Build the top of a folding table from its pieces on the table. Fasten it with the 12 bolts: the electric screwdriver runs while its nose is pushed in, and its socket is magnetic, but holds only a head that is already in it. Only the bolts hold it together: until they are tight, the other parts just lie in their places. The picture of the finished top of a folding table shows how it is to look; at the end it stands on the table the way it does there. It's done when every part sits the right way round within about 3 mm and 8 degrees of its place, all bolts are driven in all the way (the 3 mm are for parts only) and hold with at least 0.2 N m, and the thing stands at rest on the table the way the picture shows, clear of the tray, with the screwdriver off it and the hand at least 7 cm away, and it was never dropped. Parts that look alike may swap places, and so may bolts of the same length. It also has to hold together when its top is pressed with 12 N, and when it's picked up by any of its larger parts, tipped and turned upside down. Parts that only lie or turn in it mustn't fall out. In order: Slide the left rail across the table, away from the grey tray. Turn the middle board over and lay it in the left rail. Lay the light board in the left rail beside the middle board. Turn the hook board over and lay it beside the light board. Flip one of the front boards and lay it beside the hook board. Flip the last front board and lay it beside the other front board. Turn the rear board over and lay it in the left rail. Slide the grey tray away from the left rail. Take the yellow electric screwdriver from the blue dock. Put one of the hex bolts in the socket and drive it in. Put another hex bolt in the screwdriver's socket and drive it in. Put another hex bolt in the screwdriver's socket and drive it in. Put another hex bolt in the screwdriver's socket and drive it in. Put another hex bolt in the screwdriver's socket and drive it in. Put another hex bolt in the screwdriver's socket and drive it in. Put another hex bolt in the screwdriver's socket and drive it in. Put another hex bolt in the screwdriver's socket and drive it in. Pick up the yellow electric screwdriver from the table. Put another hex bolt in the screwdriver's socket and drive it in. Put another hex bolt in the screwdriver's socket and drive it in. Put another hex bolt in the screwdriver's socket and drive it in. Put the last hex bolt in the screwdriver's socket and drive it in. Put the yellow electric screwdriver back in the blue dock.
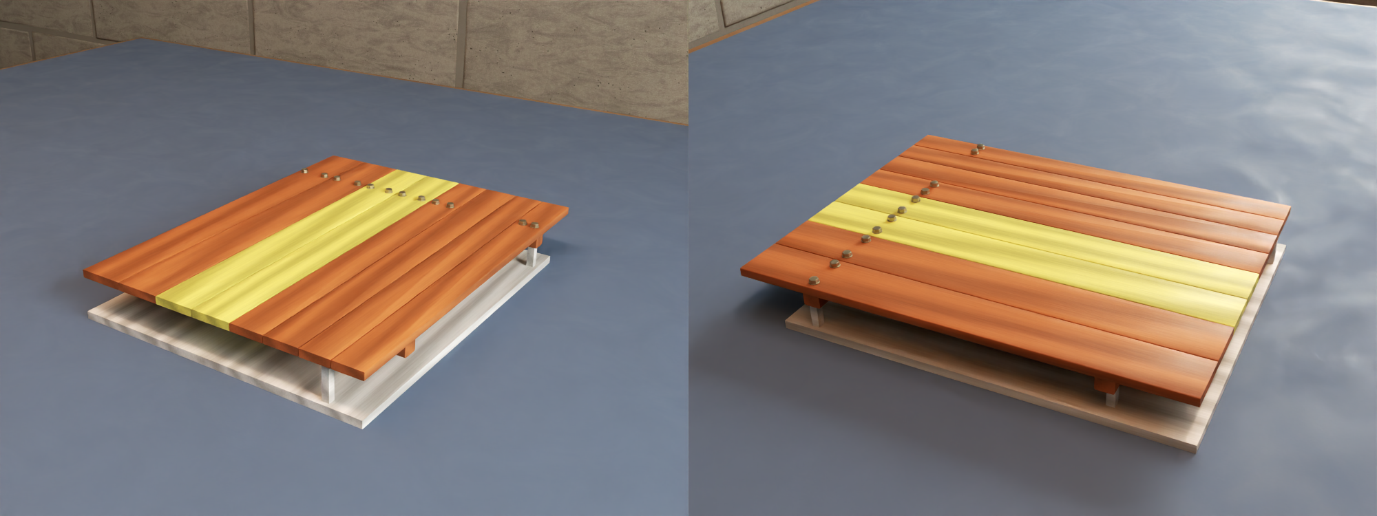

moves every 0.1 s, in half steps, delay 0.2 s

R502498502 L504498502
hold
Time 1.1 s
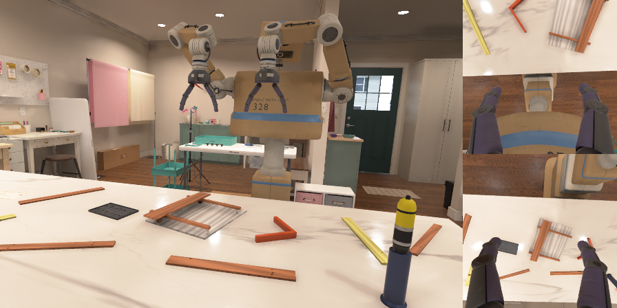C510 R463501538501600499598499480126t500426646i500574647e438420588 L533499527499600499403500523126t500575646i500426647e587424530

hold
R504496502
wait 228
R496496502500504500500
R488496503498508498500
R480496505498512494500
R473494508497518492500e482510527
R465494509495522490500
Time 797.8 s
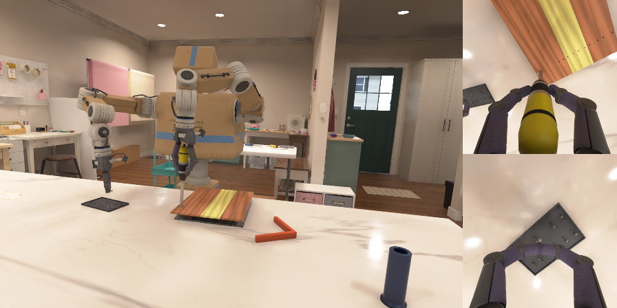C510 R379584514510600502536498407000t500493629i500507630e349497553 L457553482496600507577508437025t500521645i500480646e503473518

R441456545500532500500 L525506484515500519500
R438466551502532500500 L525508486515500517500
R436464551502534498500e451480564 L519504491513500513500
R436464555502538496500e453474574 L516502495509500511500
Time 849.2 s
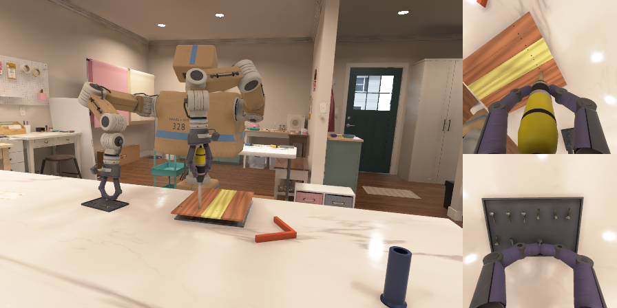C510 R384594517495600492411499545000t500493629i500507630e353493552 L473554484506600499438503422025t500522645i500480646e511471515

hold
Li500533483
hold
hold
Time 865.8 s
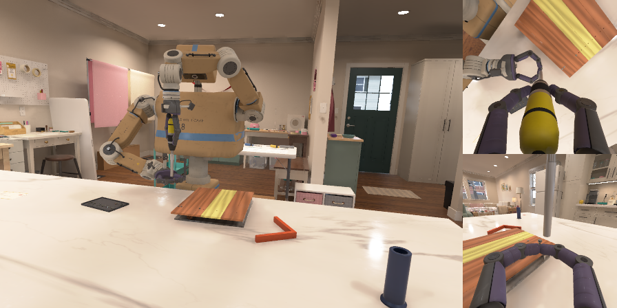C510 R449573506551502414414498449000t500493629i500506630e361557577 L442531505503600504557502418025t500522646i500480646e493457532

R494494500 L502494504500486500500
R496494500 L502496504500494500500
R498494500
hold
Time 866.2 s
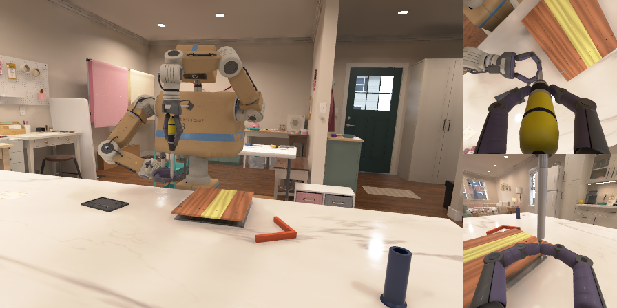C510 R447572506551502414414498449000t500493629i500506630e359556577 L442531505502600505568502426025t500522646i500480646e494457532

R502496502
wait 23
L504498502
L504500502
hold
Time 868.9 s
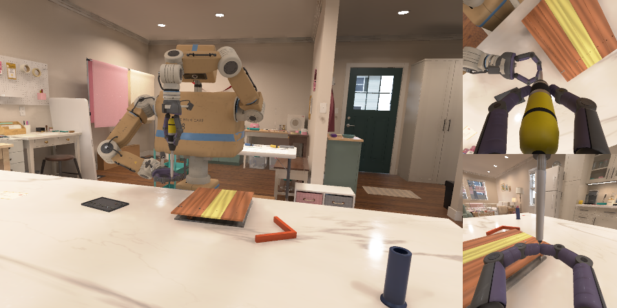C510 R447571506551502414414498449000t500493629i500506630e358556576 L442531505502600505568502427025t500522646i500480646e493457532

L502498502500498500500
L502496502500492500500i500532484
L502496502500486500500
L502496502500484502500t500476490
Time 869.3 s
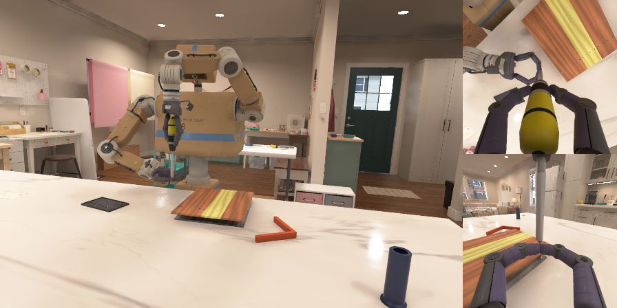C510 R447571506551502414414498449000t500493629i500506630e358556576 L442532504502600505569502427025t500522646i500480646e494457532

L502498504500486502500
L504498504500488500500
L502496504500490500500
L502496504500490500500
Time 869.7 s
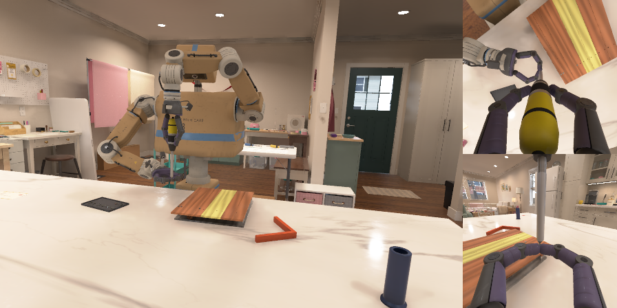C510 R447571506551502414414498449000t500493629i500506630e358556576 L442532504501600505576503435025t500522646i500480646e494457531

L502496502500490500500
L502498502500492500500
L502498504500494500500
L502496504498494500500
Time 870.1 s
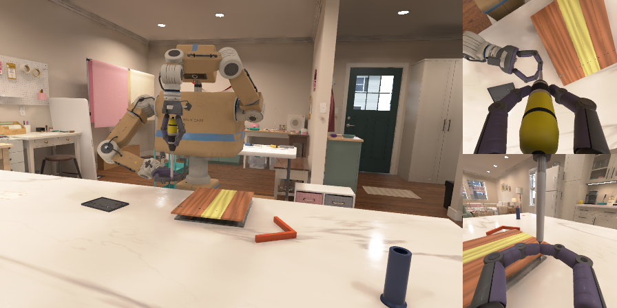C510 R447571506551502414414498449000t500493629i500506630e358556576 L442532504501600505581502441025t500522646i500480646e494458530

L502496504500492500500
L504496502500492500500
L504498502500494500500
L502498502500494500500
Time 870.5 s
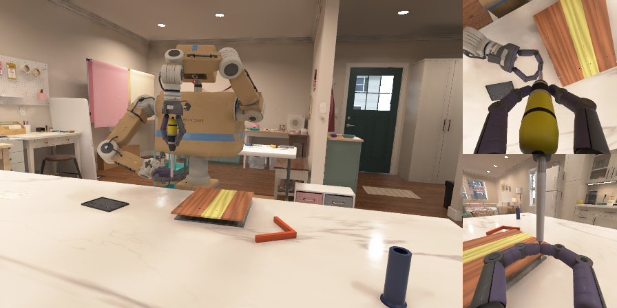C510 R447571506551502414414498449000t500493629i500506630e358556576 L443532504501600505584502445025t500522646i500480646e495458530

L502496504500494500500
L502496504500494500500
L502498504500492500500
L502498502500492500500
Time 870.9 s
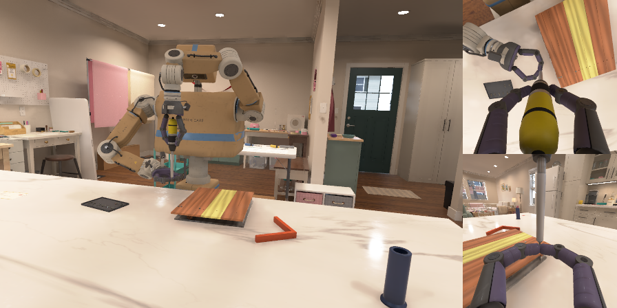C510 R447571506551502414414498449000t500493629i500506630e358556576 L443532504501600505586502449025t500522646i500480646e495458530

L502496502500492500500
L502496504500492500500
L504498504500492500500
L504498504500490502500
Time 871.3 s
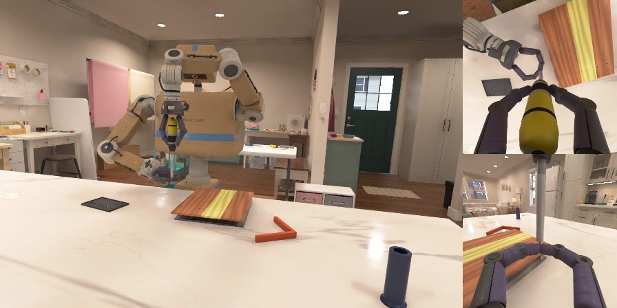C510 R447571506551502414414498449000t500493629i500506630e358556576 L443532504501600505589502454025t500522646i500480646e495459529

L502496502500488502500
L502496502500488500500i500532485
L502496504500486500500
L502498504500482500500
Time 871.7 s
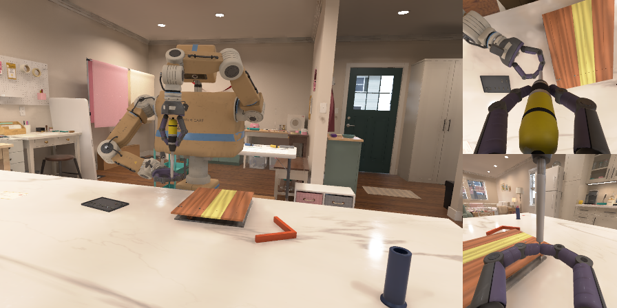C510 R447571506551502414414498449000t500493630i500506630e358556576 L443532503500600505592502462025t500522646i500480646e496459528

L502498504500482500500
L502496502500494500500i500533484
hold
hold
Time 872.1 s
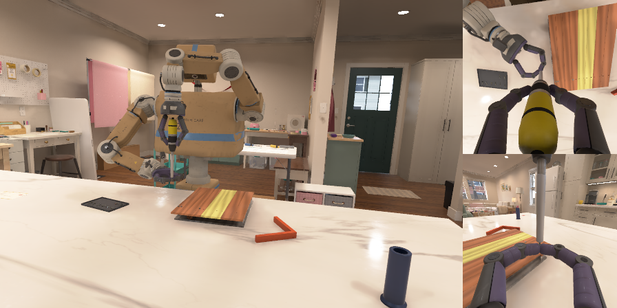C510 R447571506551502414414498449000t500493630i500506630e358556576 L443532503499600505596502472025t500521646i500480646e496460528

L502498504500502500500
hold
hold
Le495518490
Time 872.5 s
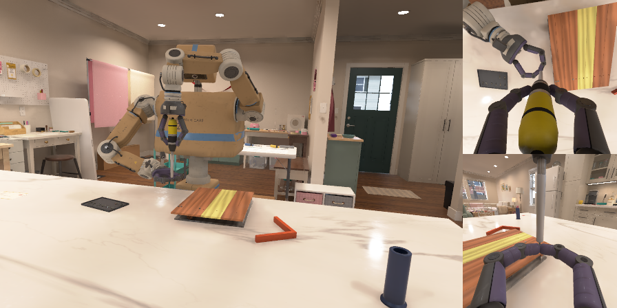C510 R447571506551502414414498449000t500493630i500506630e358556576 L443532503500600505596502471025t500521646i500480646e495460528

hold
hold
hold
hold
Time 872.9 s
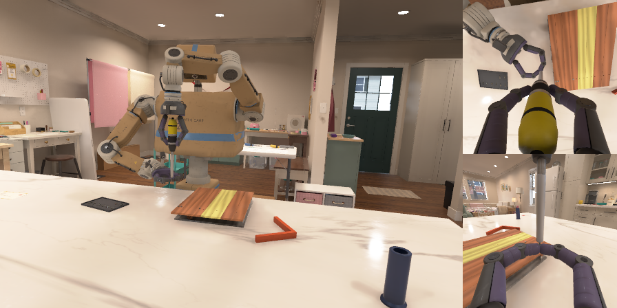C510 R447571506551502414414498449000t500493630i500506630e358556577 L443532503499600505596502471025t500521646i500480646e495462527

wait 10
L502496502
L502494502
Le500492506
L504494504
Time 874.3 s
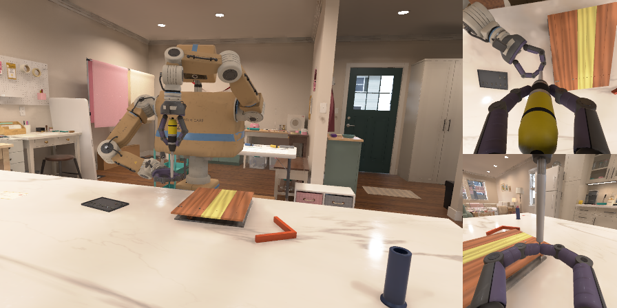C510 R447571506551502414414498449000t500493630i500506630e358556576 L443532503500600505596502471025t500521646i500480646e495462527

Rt500502499
L502494502
L502494502
hold
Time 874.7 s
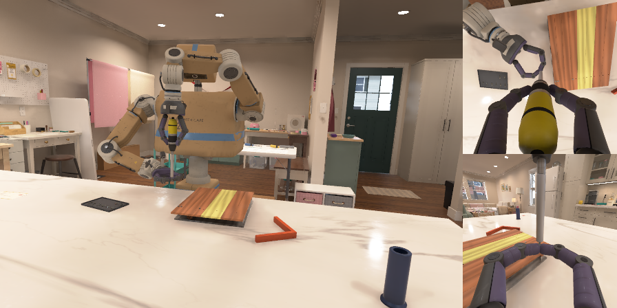C510 R447571506551502414414498449000t500493630i500506630e358556577 L443532503499600505596502471025t500521646i500480646e495460528

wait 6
Rt500501499i500497498
Rt500501500i500499500
Rt500498500i500502500
Rt500496500i500504500
Rt500493500i500508500
Rt500493500i500508500
Rt500495500
